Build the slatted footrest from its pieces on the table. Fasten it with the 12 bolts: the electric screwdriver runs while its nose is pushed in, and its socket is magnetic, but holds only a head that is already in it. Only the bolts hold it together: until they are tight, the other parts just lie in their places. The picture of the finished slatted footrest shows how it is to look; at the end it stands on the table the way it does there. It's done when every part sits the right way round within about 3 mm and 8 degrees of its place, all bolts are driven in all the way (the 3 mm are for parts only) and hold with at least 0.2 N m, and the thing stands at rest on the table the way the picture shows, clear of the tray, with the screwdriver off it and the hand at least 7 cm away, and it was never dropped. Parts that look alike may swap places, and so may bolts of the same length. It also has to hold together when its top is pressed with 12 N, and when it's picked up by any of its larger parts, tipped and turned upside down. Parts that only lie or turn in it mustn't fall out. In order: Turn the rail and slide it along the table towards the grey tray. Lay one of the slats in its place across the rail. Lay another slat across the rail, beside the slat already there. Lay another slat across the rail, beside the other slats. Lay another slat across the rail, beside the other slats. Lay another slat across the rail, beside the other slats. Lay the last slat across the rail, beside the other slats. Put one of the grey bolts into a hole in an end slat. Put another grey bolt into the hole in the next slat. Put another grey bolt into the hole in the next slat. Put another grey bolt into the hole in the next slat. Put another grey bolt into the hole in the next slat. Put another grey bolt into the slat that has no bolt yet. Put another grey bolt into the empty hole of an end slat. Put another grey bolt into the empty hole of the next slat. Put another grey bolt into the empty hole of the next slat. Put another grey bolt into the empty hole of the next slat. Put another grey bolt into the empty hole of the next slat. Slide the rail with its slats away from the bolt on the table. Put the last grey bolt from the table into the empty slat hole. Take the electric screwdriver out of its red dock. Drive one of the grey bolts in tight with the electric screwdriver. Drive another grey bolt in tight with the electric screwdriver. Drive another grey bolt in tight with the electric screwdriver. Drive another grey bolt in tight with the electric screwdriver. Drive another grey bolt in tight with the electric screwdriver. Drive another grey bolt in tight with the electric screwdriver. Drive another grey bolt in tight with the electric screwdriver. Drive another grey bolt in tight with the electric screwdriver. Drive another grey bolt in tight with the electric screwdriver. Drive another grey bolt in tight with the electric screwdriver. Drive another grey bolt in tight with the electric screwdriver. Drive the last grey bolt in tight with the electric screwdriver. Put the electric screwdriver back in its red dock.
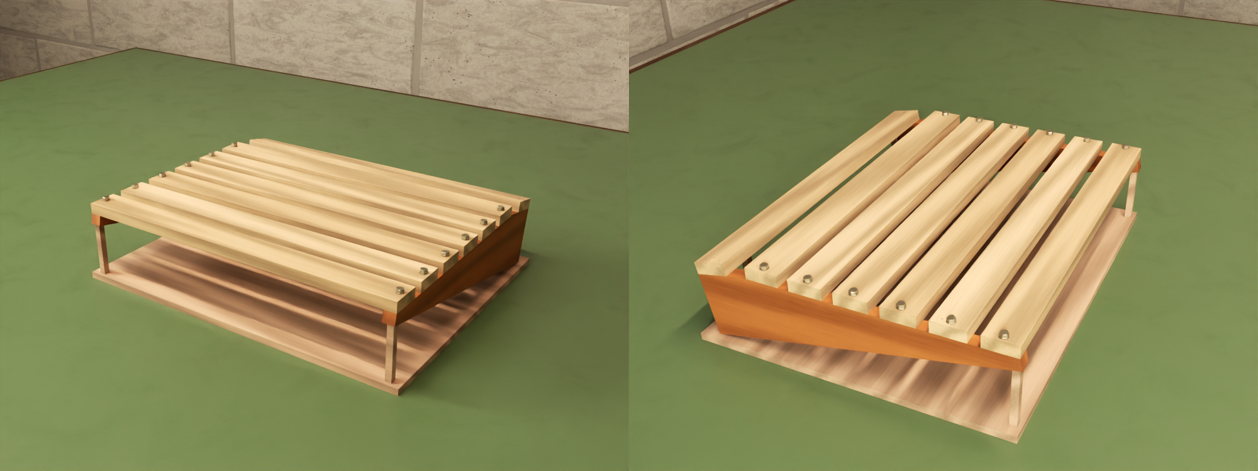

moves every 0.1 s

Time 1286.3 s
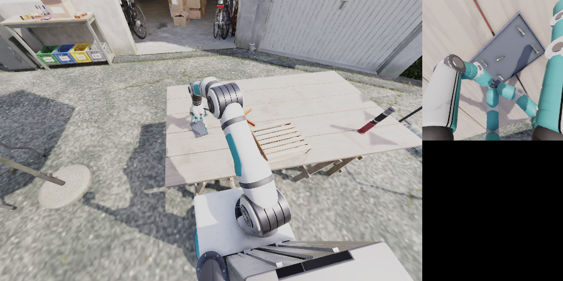C555 R478685422501600500403500476013t500485631i605466636m509512631r492511631l395466636e511576338 E489555

Ri497501502m499500500r500499500l503501502
Ri499500500
Rt500501500i499500500l502501501
Ri498501501m500499500l502501501
Ri497501502r501500500l503501502
Rt500499502i512496491m501500501r499502501l488496490
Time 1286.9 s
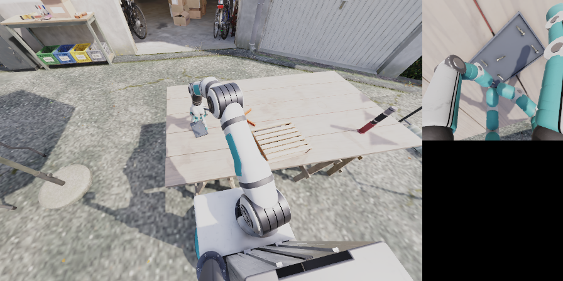C555 R478685422500600500403500476011t500486631i599468640m508511631r492510631l401468640e511576338 E489555

Rl488496491
Ri511496491l489496491
Ri505498495m500501501l495498495
Rl498499498
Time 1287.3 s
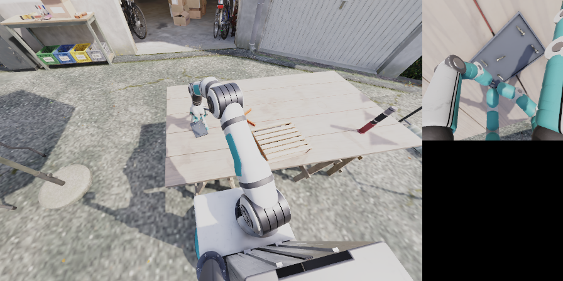C555 R478685422500600500403500476014t500485633i611464631m509512632r491512632l388464630e511576338 E489555

Ri503499497
hold
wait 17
R501499499500501500500
R501499500500505500500
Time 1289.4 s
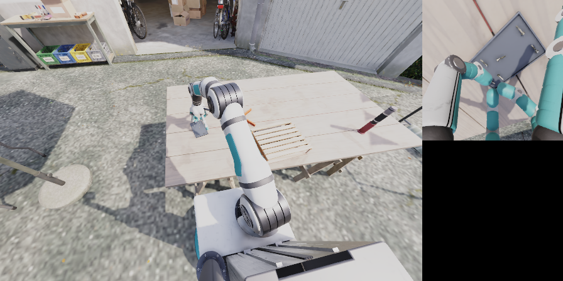C555 R478685422501600500403500477014t500485633i612463630m509512633r491512632l387463629e511576338 E489555

R501500500500511500500
R502500499500520500500
R502501498501528500500
R501501498501536500500
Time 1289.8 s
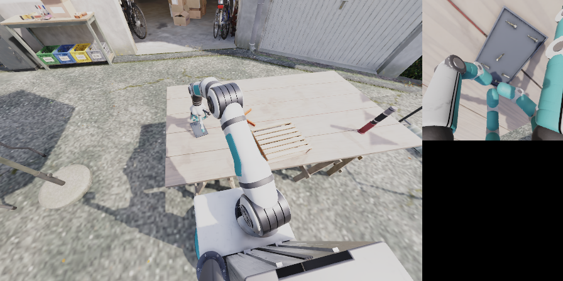C555 R479686422501600500400501504014t500485633i612463630m509512633r491512632l387463629e511576338 E489555

R500502498500542500500
R501502499500545500500
R502502499500546500500
R502502499500546501500
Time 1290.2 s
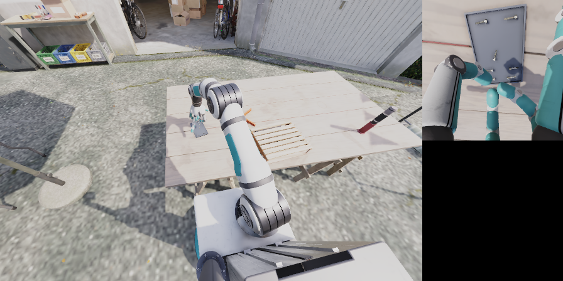C555 R479687422501600500428501569014t500485633i612463630m509512633r491512632l387463629e511576338 E489555

R501503498500545501500
R501502498500545500500
R501502498500545500500
R502502499500546500500
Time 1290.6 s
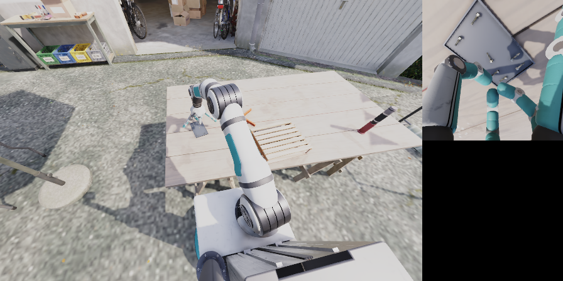C555 R479689422501600499478501598014t500485633i612463630m509512633r491512632l387463629e511577338 E489555

R502503499500546500500
R501502498500545500500
R501502498500545500500
R501502498500545500500
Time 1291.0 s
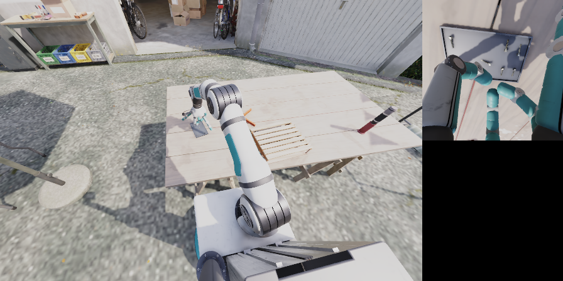C555 R479690421501600499551500586014t500485633i612463630m509512633r491512632l387463629e511577338 E489555

R502503498500544500500
R502503498500540500500
R501502498501533500500
R501500498501524500500
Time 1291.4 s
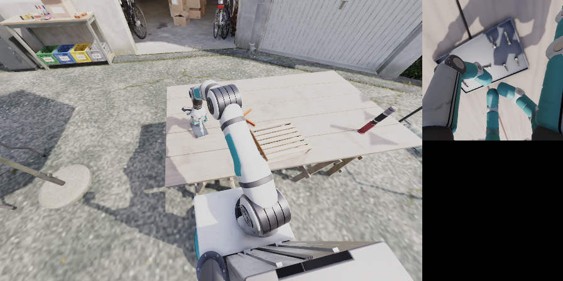C555 R479692421501600500588500547014t500485633i612463630m509512633r491512632l387463629e511578339 E489555

R501499499500516500500
R501499499500508500500
hold
R501499499
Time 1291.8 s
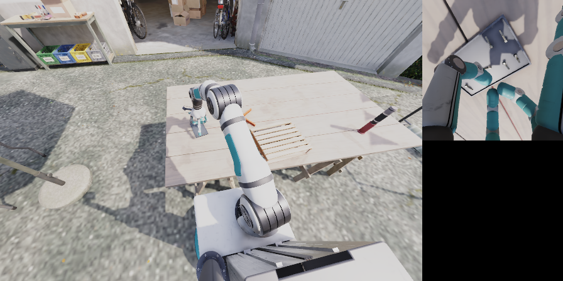C555 R479692421501600499593499538014t500485633i612463630m509512633r491512632l387463629e511578338 E489555

hold
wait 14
R501500500t500498500m501502500r499501501
R500505504500495500500
R499511508500490501500m501501500
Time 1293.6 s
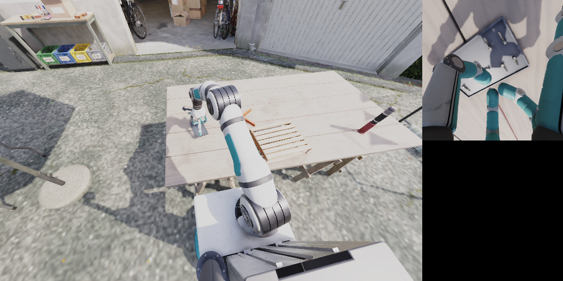C555 R479694422501600499591499543017t500483633i612463630m509513633r491513633l387463629e510579339 E489555

R499518511500488501500
R499521511500487500500
R499517507500491500500
R499509503
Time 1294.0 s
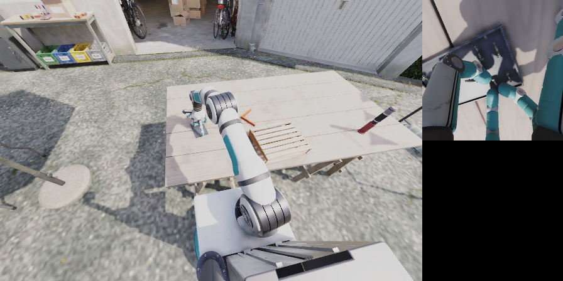C555 R478701426501600499583500555017t500483633i612463630m510513633r490513633l387463629e510588343 E489555

R500503500501499500500
hold
hold
hold
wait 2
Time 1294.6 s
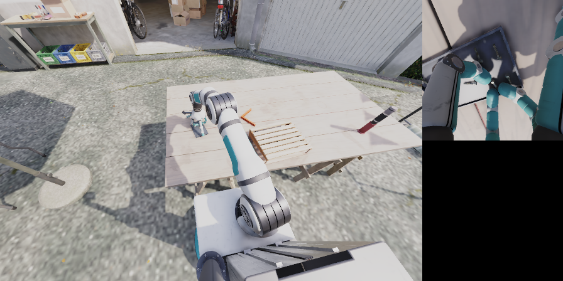C555 R478702426501600499583500556017t500483633i612463630m510513633r490513633l387463629e509589343 E489555

R501501499
R502503499
R502504499
R501504499
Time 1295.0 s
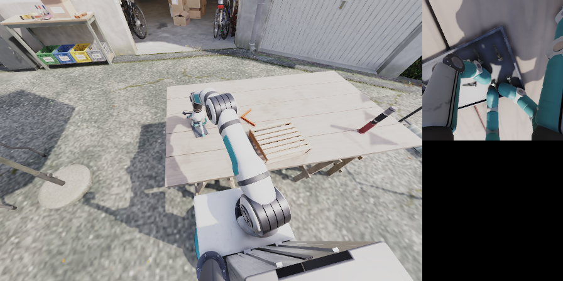C555 R478704426501600499583500556017t500483633i612463630m510513633r491513633l387463629e509590343 E489555

hold
R501502499t500501500i501500499m500499500r501500500
Rt500504500m498497500r502497500
Rt500501499m499499499r501499499l501500501
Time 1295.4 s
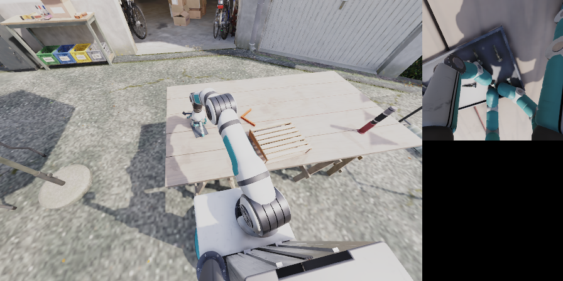C555 R478704426501600500583499556013t500486632i611464631m509512632r492511632l387463629e509590344 E489555

Rt500503498i499500501m498497498r502498498l504501504
Rt500504497i496501504m497496497r503496497l506502505
Ri493502506l506502505
Rt500502500i493503506m499498500r501498500l506502505
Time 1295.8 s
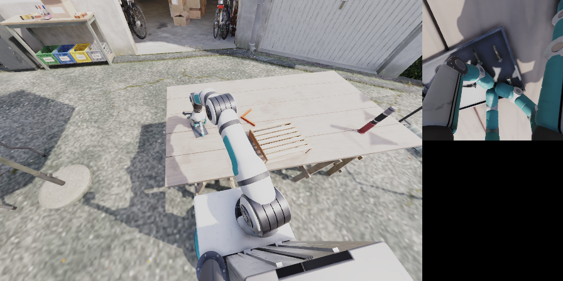C555 R478704426501600500583499556006t500489629i608465634m507509630r493508630l391464632e509590344 E489555

Rt500500501i495502504m499500500r501500500l506502505
R501501500i497501503
hold
Ri499500501
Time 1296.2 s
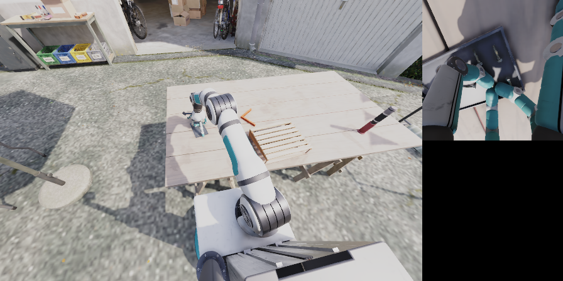C555 R478704426500600500583500556007t500489630i607465635m507509631r493508630l391465633e509590344 E489555

Rr501500500
Rl505502504
R501498499
R501495499
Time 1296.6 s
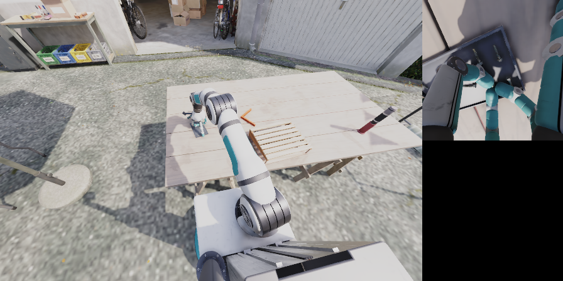C555 R478704426501600499583500556007t500489630i607465635m507509631r493508631l392465633e509590344 E489555

R501491500l506502504
R501487500l506502504
R501485499l506502504
R501487499l504501503
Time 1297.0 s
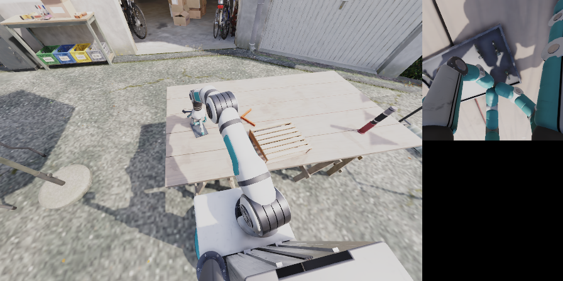C555 R478699426501600500583500556007t500489630i606466636m507509631r493508631l398467638e510587343 E489555

R502492498498501503500m499499500
R503496497497503506500
R506499495495506510500t500501500
R508500492492509514500
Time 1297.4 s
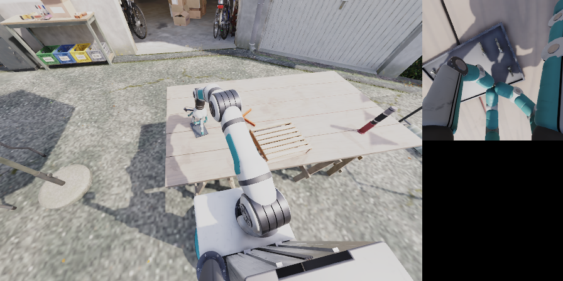C555 R479698425490599494586512550006t500489630i606466636m507509631r493508631l401468640e513586343 E489555

R510501491491510517500
R510502491491510517500r502499500
R508505493493508513500
R506507495495505509500m498499499
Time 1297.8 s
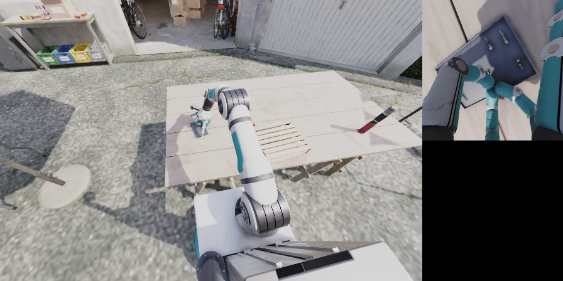C555 R481700421468594486586535536006t500489631i606466636m508508631r493508631l401468640e520586345 E489555

R504506497t500501500
R503504498
hold
R501500499r502499499
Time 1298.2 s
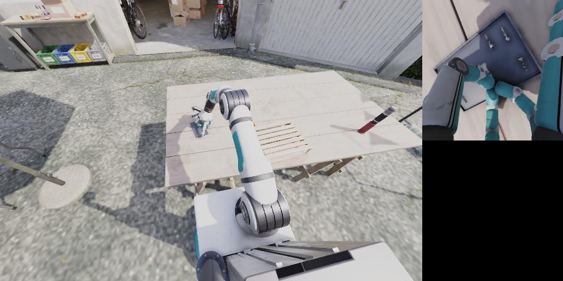C555 R482701421466593485586537535005t500490631i606466636m507508632r493508631l401468640e521587346 E489555

hold
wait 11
Rt500501499
R502500500
R503501500i499501501l501500501
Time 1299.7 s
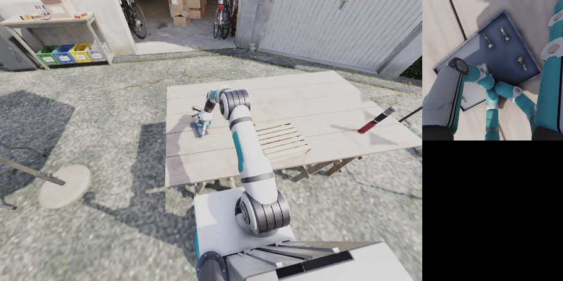C555 R482702421466593485586537535005t500490630i606466636m507508631r494508631l401468640e522587346 E489555

R503502500t500501500i498501501l503501501
R502502499i498501502l503501502
R502503499
R503502500i496501502m498500500l502501501
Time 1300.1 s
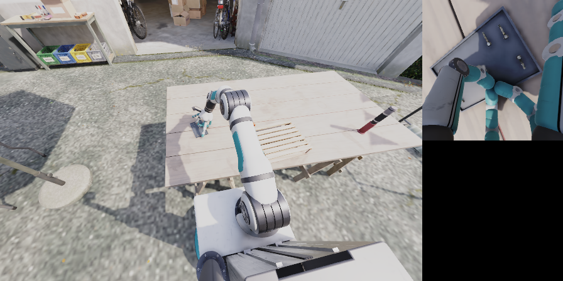C555 R483702421466593486586537535003t500490631i604467637m507507630r493506631l403468641e522588347 E489555

R504501500499500502500i498501501m498501500r502501500
R504498500498500503500i498500501m498502501r502502501l501500500
R505496501498500504500i496501502
R505495501498500505500m497501500r503501500l499499499
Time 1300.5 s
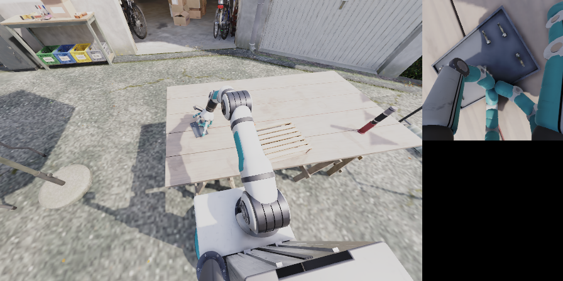C555 R484701422462591483584542534004t500491630i599468640m508508632r493507632l405469642e523589347 E489555

R505495501498500504500r503500499l499500499
R506497501499500503500l498500499
R505499500500500501500m496500498
R504501500502500497500m495500498
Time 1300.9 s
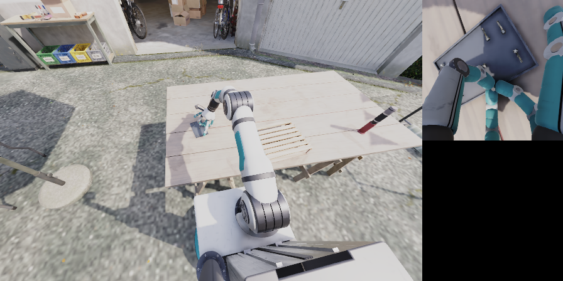C555 R485701422459590482583544534005t500491630i597468641m509507632r493508633l403469641e525590348 E489555

R503502500504500492500m496499498r503499498
R502503500505500488500i501500500
R502502500506500486500
R502502500506500486500
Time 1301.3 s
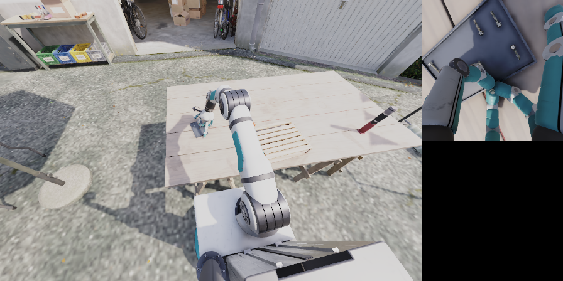C555 R486703422476596489589526537002t500491631i598468641m505507631r495507632l403469641e521587346 E489555

R502500500505500488500
R502500500504500491500
R501498499503500494500
R500495499t500501500
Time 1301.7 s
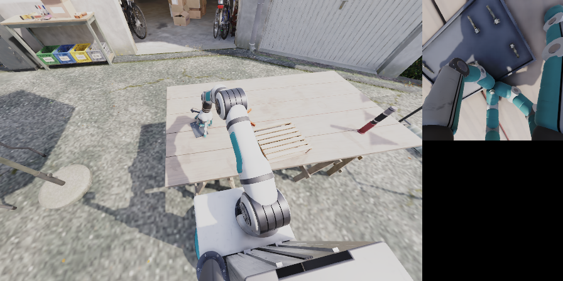C555 R487703423487599494592514538002t500491631i598468641m505507631r495507631l403469641e518584344 E489555

R499491499
R500487499
R500483499501500496500
R500481499504500489500
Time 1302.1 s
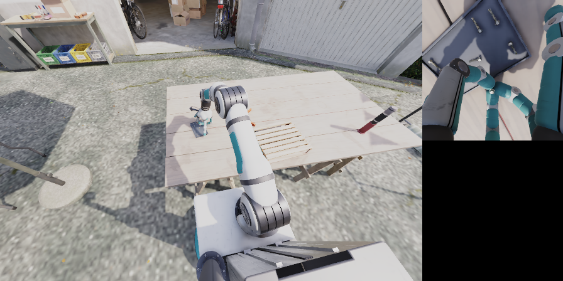C555 R486697423492600496592509538002t500491631i598468641m505507631r495507631l403469641e517581342 E489555

R499484499505500488500
hold
hold
hold
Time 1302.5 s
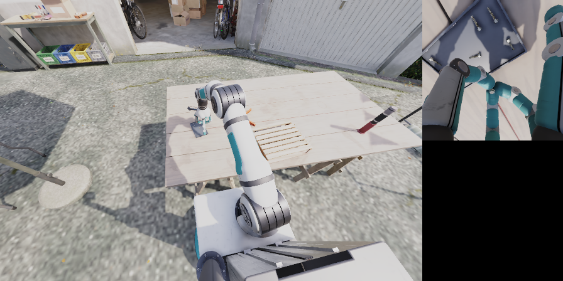C555 R487695423500600499593500538002t500491631i598468641m505507631r495507631l403469641e514579340 E489555

hold
hold
hold
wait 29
R504496498500499500500
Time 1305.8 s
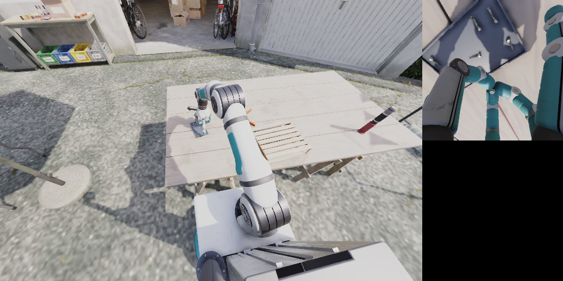C555 R487695423500600499593500538002t500491631i598468641m505507631r495507631l403469641e514579340 E489555

R508492497500497500500
R515484495500493500500
R522477492500489500500
R530470490500485500500
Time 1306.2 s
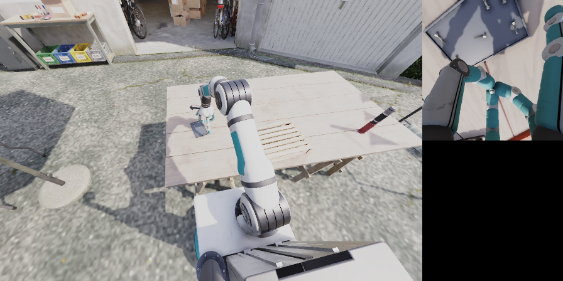C555 R492689421500600499588500547002t500491631i598468641m505507631r495507631l403469641e517573338 E489555

R537466489500482500500
R541467488500480500500
R542470485500478500500
R545477483499477500500
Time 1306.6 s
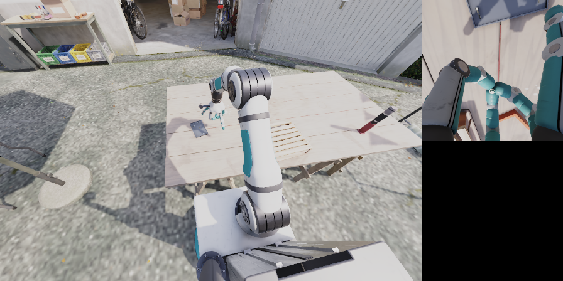C555 R510674415500600500568500573002t500491631i598468641m505507631r495507631l403469641e526560330 E489555

R549482484499476500500
R552489484500475500500
R553494483500474499500
R554498482499473499500
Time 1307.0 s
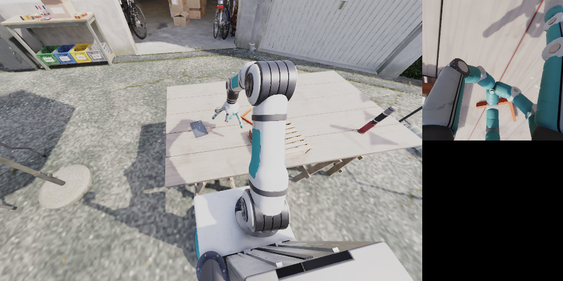C555 R532671408500600500536500593002t500491631i598468641m505507631r495507631l403469641e535552324 E489555

R553499482499473500500
R552499482500473500500
R551499482500473499500
R551499482500473499500
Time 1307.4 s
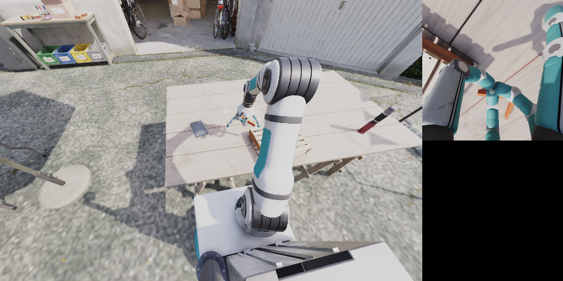C555 R551671401500600499502501600002t500491631i598468641m505507631r495507631l403469641e544548319 E489555

R551499481500474500500
R552499482500474500500
R553501484500473499500
R553502485500473499500
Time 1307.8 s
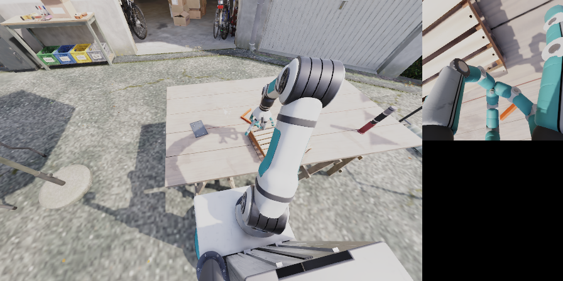C555 R576671393500600499459500591002t500491631i598468641m505507631r495507631l403469641e552546315 E489555

R554500485500473499500
R554498484500473499500
R552499484500473500500
R552499484500473500500
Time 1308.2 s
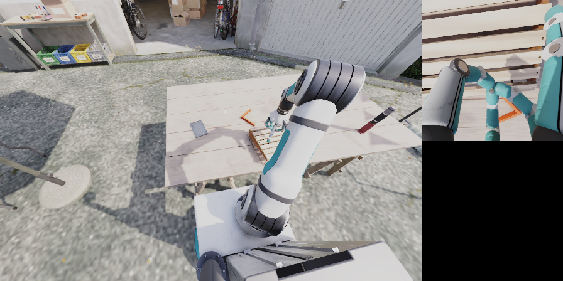C555 R595671387499600500431500572002t500491631i598468641m505507631r495507631l403469641e561547313 E489555

R552499483500473499500
R552499482500473499500
R552499482500474499500
R551500482500474499500
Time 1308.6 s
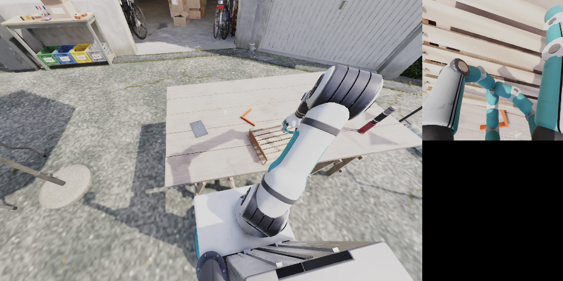C555 R620671379500600500406500535002t500491631i598468641m505507631r495507631l403469641e570550311 E489555

R551500482500473499500
R550502482500473499500
R549505482500474500500
R545508484500476500500
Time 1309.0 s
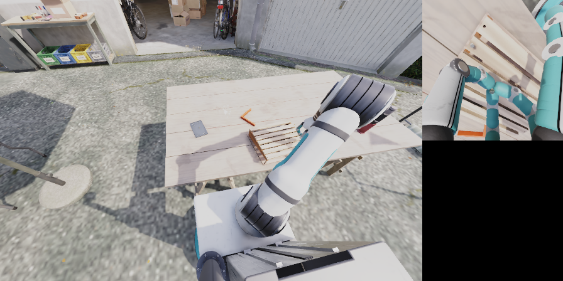C555 R641673372499600499400499497002t500491631i598468641m505507631r495507631l403469641e581555310 E489555

R539510486500480499500
R529510490500485499500
R519508493500489499500
R510504496501494499500
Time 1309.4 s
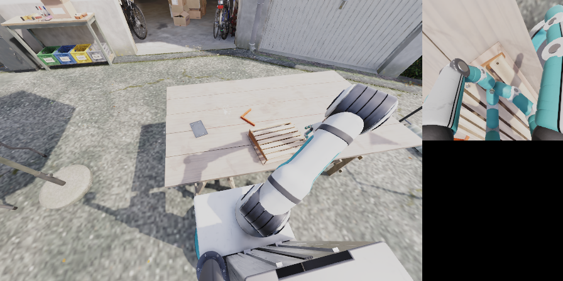C555 R653677368500600499403499476002t500491631i598468641m505507631r495507631l403469641e588561310 E489555

hold
R500499499
hold
hold
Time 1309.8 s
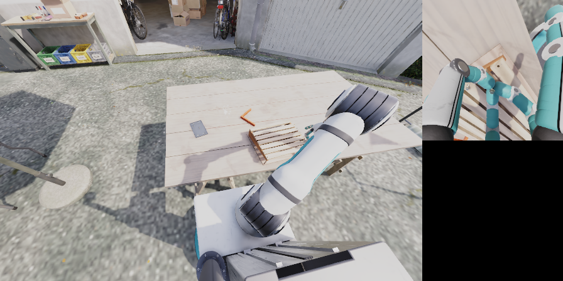C555 R653678368500600500403500476002t500491631i598468641m505507631r495507631l403469641e589561310 E489555

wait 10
R500500498
R501504495500499500500
R502509492
R502514491
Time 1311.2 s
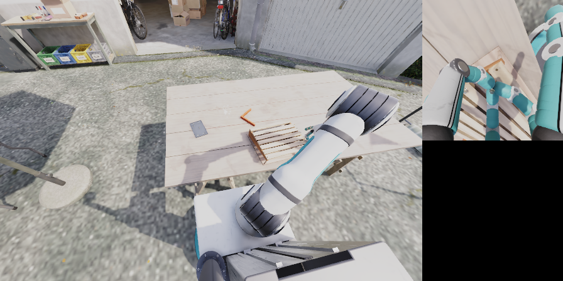C555 R654679367500600500403500475002t500491631i598468641m505507631r495507631l403469641e590562310 E489555

R501515493
R500511495
R500505498
hold
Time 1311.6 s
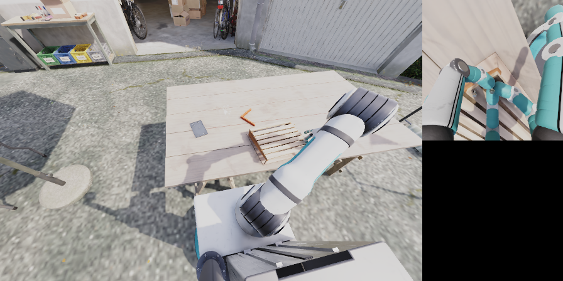C555 R655685364500600500403500475002t500491631i598468641m505507631r495507631l403469641e591563310 E489555

R499499499
hold
hold
hold
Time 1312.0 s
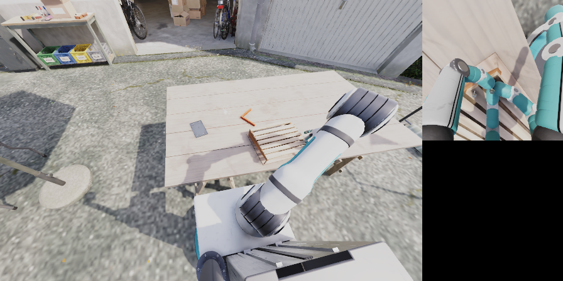C555 R655685364500600500403500475002t500491631i598468641m505507631r495507631l403469641e591563310 E489555

hold
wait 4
R499500499
R498502499
R498504499
